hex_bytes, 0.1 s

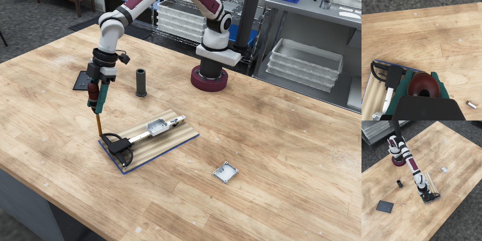R -222 530 654, -24 94 -26, -74 0 68, 32. Camera 1448, 5 66 75, 100 -8 0

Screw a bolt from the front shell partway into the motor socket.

8097FF7E0800800800FF8
